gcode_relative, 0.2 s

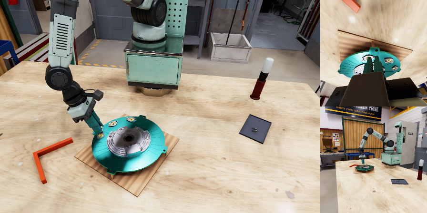R 412 -157 74, -3 37 -93, -100 -8 0, 8. Camera 916 107 600, -78 -6 -62, -11 99 3

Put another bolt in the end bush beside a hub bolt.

G91 G1 X0.0 Y-1.0 Z-1.8 A0.0 B0.0 C0.0 S0.2
